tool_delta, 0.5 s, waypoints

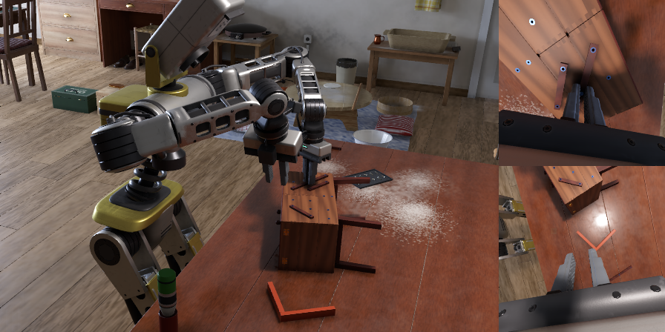R 70 535 1123, 13 94 32, 92 0 -38, 23. L 188 722 1509, 1 100 0, -65 1 76, 9. Base. Camera 885, 1 41 91, 100 -2 0

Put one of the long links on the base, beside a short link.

R500500500 L500500502500500500515 B500500500
